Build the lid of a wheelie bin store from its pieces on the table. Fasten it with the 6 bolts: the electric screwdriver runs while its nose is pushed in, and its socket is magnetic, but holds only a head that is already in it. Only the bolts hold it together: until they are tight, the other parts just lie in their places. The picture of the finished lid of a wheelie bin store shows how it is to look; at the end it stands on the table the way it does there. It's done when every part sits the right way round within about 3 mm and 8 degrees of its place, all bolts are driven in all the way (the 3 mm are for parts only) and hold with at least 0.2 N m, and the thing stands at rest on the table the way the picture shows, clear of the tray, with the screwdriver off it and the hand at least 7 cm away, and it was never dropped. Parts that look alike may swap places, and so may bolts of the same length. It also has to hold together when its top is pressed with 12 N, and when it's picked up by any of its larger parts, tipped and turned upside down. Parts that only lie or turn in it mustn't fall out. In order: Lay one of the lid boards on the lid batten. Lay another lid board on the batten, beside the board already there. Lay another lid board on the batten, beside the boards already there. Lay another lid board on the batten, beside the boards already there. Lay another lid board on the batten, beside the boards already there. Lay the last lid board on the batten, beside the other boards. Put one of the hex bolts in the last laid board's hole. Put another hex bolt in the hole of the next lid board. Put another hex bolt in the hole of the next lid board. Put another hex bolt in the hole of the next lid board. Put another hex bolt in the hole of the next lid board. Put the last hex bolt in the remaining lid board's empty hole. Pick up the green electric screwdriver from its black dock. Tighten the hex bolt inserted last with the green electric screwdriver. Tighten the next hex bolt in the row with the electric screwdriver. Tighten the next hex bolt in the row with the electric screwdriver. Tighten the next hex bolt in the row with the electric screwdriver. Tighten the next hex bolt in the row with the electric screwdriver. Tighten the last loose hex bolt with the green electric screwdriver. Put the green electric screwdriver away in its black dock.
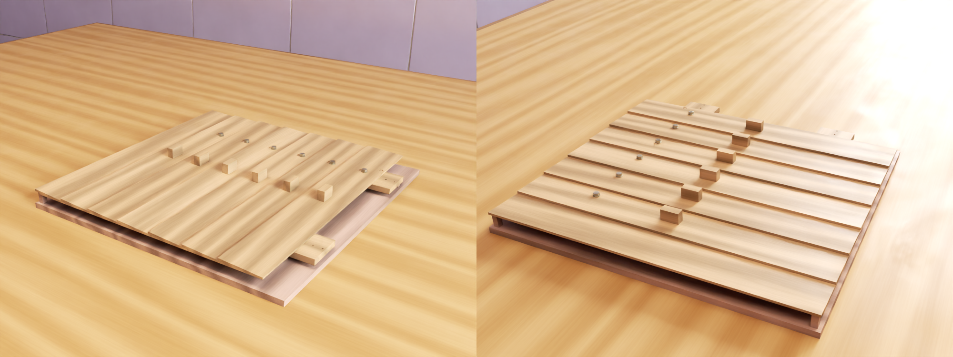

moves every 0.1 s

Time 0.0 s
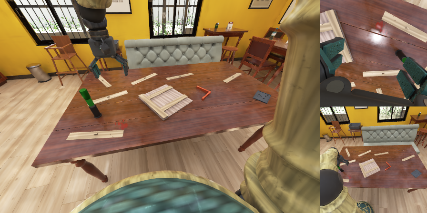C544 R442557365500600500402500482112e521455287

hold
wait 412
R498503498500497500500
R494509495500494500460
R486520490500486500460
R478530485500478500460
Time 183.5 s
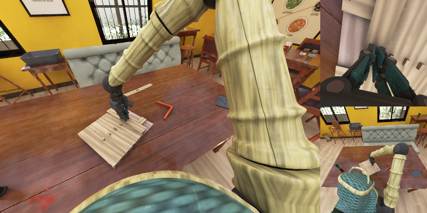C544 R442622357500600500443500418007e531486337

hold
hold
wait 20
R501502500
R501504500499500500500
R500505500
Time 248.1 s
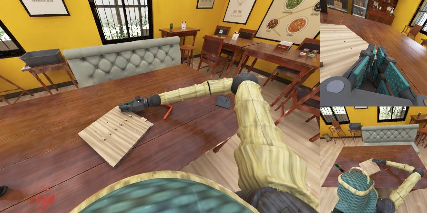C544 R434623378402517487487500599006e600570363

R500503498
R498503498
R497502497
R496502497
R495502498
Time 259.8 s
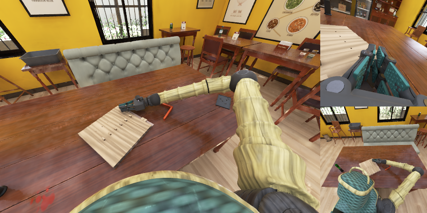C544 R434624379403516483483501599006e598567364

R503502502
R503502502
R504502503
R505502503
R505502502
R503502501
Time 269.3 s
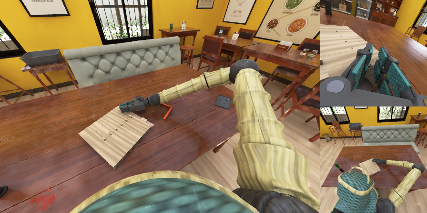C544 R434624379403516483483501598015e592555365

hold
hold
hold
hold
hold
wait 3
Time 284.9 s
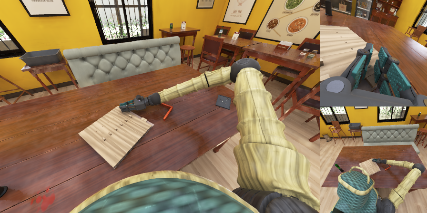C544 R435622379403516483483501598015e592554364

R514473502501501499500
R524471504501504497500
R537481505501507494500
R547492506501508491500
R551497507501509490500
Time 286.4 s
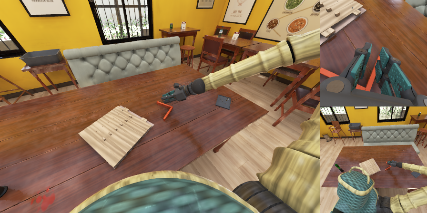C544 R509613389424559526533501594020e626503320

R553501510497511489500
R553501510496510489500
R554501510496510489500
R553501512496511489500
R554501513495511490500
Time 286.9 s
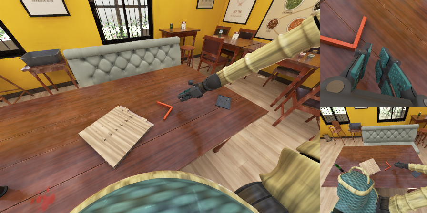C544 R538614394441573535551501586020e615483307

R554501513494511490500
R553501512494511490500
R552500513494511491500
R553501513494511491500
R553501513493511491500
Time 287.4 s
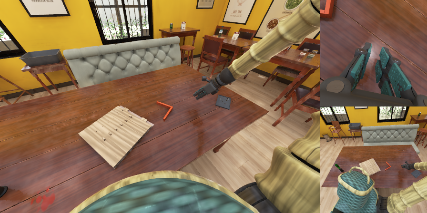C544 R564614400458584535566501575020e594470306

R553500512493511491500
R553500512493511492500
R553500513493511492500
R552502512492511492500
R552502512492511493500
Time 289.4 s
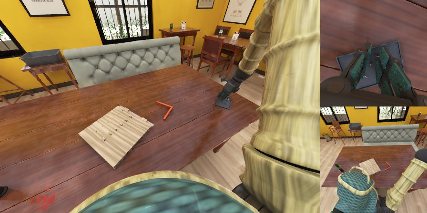C544 R616627410489597521588500548020e570483334

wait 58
R500499500500500500494
R500501500
R499503501
R499504501501500501504
R500504500
R500503499
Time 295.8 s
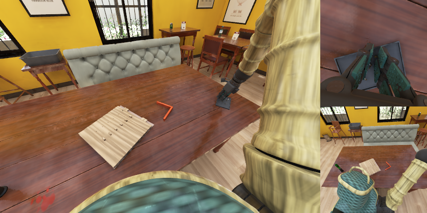C544 R616628410488597521588500548014e572484334

hold
R499500500
R500500500500499499496
R498500498500492500500
R495500496500483500500
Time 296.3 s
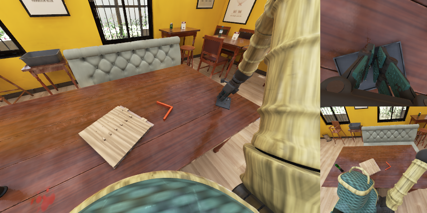C544 R616629410487597521586500552010e573484334

R495499495500477500500
R495499495500476500500
R494499494500477500500
R494499494500478500500
R496499496500485500500
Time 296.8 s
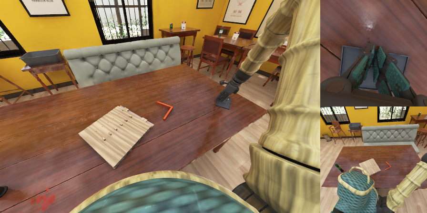C544 R613629407480597514557500582010e582484330

hold
hold
hold
hold
hold
R499501499
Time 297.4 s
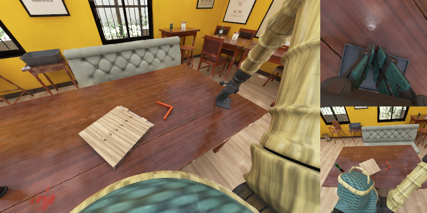C544 R613629407479597513553500585010e582484330

R499502499499500500500
R500502500
R500502500
R500502500
R500499500
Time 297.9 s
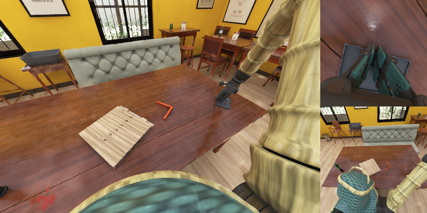C544 R613630407479597512553501585010e582484331

hold
hold
hold
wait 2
R499500499500500500490
hold
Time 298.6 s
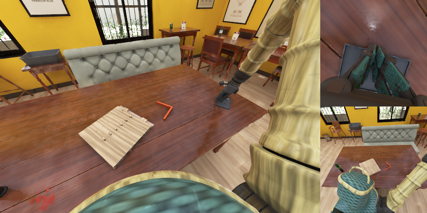C544 R613630407479597512553501585006e582484331

hold
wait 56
R499496500
R499489500
R495478499501499500500
R489468497501498501500
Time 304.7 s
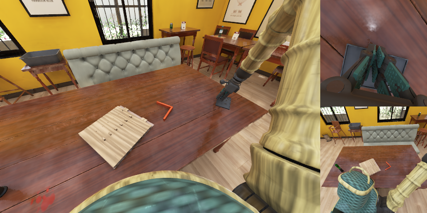C544 R612625407479597512552500585006e581482328

R476467495502497503500
R462474492503494506500
R452485489503492508500
R449494488503492509500
R447498487504492509500
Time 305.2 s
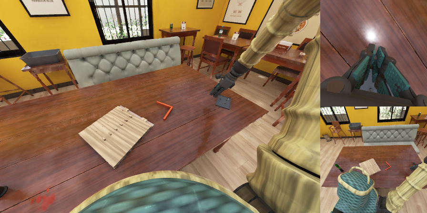C544 R592614403468594515543500590006e580472317

R447497487504492510500
R448496487503491510500
R448497488503491510500
R447499488502492510500
R447499488502492510500
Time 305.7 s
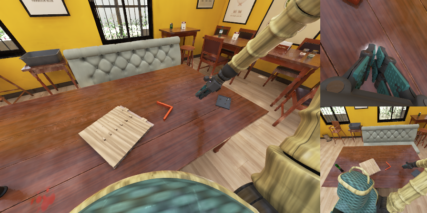C544 R566613397452587515530500596006e588471311

R448499488502491510500
R448499488502491510500
R448499488502492510500
R448499488502492510500
R449499487501492510500
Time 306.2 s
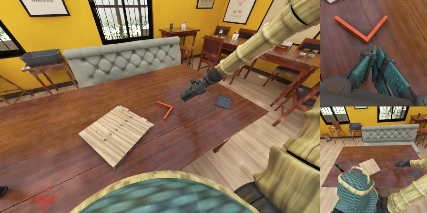C544 R535612390435576508513500599006e596475313

R450499488500492510500
R449500488500492510500
R448500488500491510500
R449499489500492510500
R450499491500492510500
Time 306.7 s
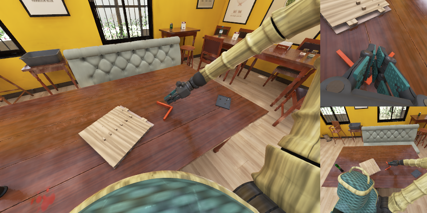C544 R508612384423564497497501600006e599484322

R451500491499492511500
R450500491499492511500
R450500491499492510500
R449500490499492510500
R448501489498492510500
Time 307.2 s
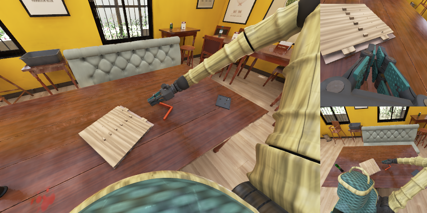C544 R483612380415551485483500599006e596497337

R449501490497492510500
R449500491497492510500
R450500491497492510500
R451501491497493510500
R451501491497493509500
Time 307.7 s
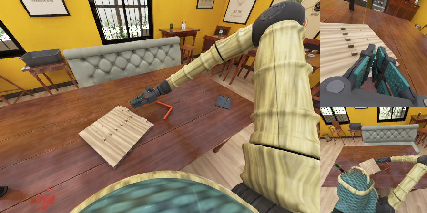C544 R453612375411533468466500594006e584512352

R451501491497492509500
R451501491496492509500
R459508493496494508500
R471518496497496505500
R484523498498498503500
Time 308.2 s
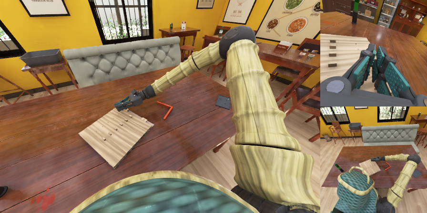C544 R431615371413519455454500589006e567527363

R492521499
R498514500
hold
hold
hold
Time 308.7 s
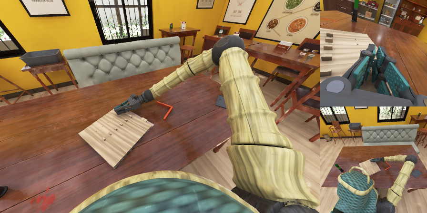C544 R429621371413517454454500589006e565533366

hold
hold
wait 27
R501502500
R501503500
R501504500
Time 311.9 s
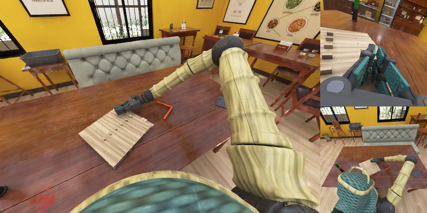C544 R429622371413517454454500589006e565533366

R500503499
R500503499
R499504499
R500500500
hold
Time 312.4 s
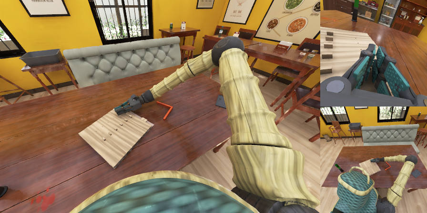C544 R429622371413517454454500589006e565534366

hold
hold
hold
hold
hold
hold
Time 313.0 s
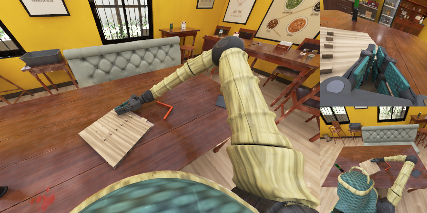C544 R429622371413517454454500589006e565533366

hold
R500500499
R500501499
R500502499
R499503500
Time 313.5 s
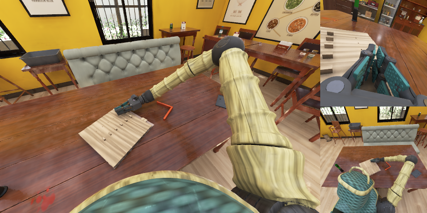C544 R429622371413517454454500589006e565534366

R500500500
R500501499
hold
hold
hold
hold
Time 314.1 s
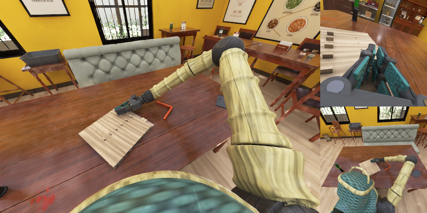C544 R429622371413517455454500589006e565534366

hold
hold
R501501499
hold
R500502499500500500500
hold
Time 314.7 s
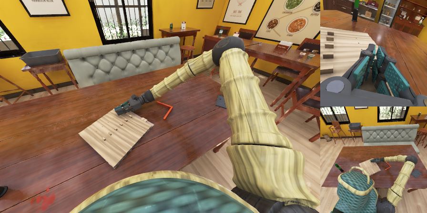C544 R429622370413517455454500589006e566534366

R499503499
R499504499
R500500500
hold
hold
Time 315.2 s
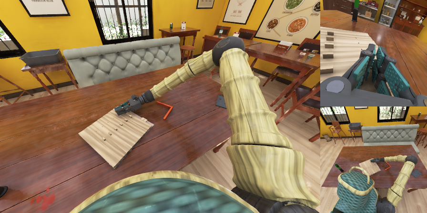C544 R430622370413517455454500589006e566534366

hold
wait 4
R499500500
hold
R499501500
hold
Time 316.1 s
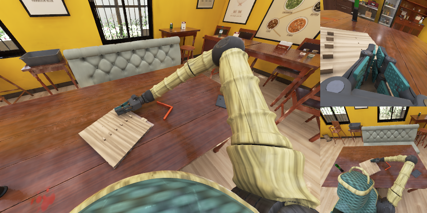C544 R429622371413517454454500589006e565534366

R499502500
R499503500
R500500500
R500501499
hold
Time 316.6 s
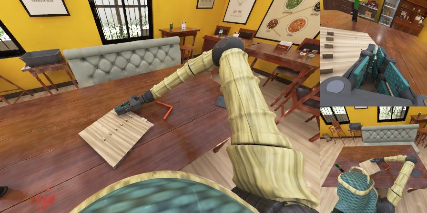C544 R429623371412517455454500589006e566534366

hold
hold
hold
hold
hold
hold
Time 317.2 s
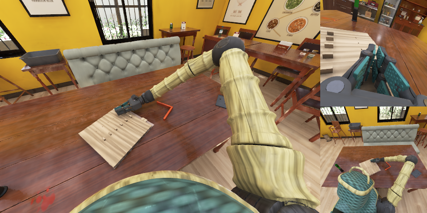C544 R429623371412517455454500589006e566534366

hold
R500502499
R500503499
R500504499
hold
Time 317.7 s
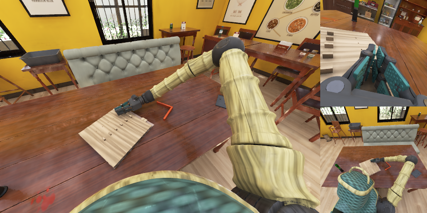C544 R429623371412516455454500589006e566534366

R500500500500500500500
hold
hold
hold
hold
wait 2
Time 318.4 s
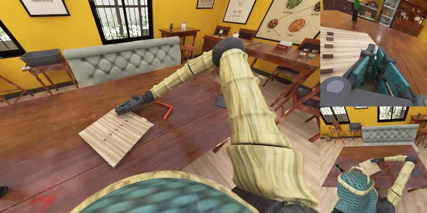C544 R429623371412516455454500589006e566534366

R499500500
hold
R499501500
hold
R499502500
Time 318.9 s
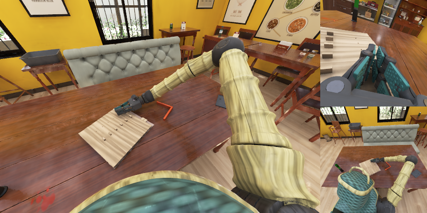C544 R429623371412516455454500589006e566534366

R499503500
R500500500
R500501499
hold
hold
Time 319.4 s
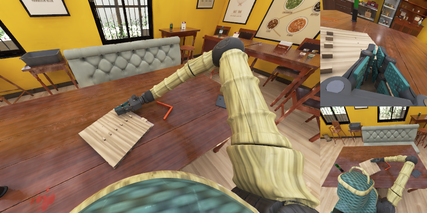C544 R429623371412516455454500589006e566535366

hold
hold
hold
R500501499
hold
hold
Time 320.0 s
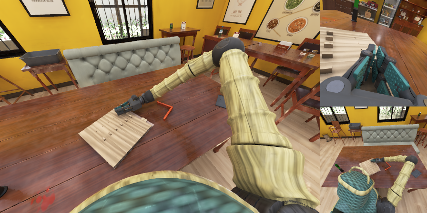C544 R429623371412516455454500589006e566535366

R501502499
hold
R501503498
R500504498
R500500500500500500500
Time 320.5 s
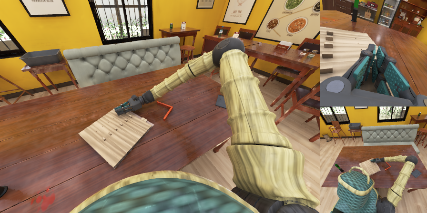C544 R429623371412516455454499589006e566535366

hold
hold
hold
hold
hold
hold
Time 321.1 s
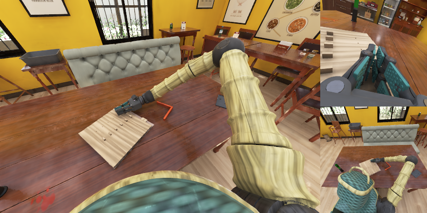C544 R429623371412516455454499589006e566535366

hold
hold
R500501500
R499502500
R499503500
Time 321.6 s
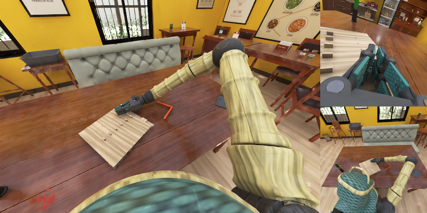C544 R429623371412516455454499589006e566535366

hold
R500502499
R499502499
R499502500
hold
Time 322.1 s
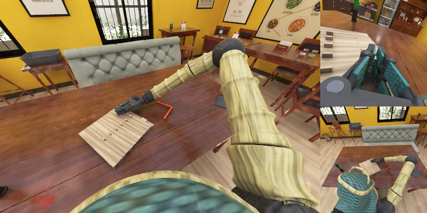C544 R429623371412515455454499589006e566535367

hold
R500501500
R501502499
hold
R500502498
hold
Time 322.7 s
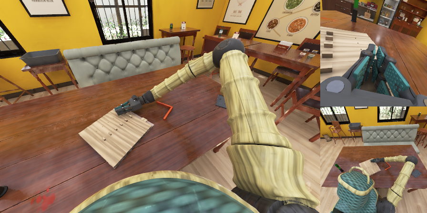C544 R429623371412515455455499589006e567536366

R500502497
R499502497
R498502498
R498501499
R497502500
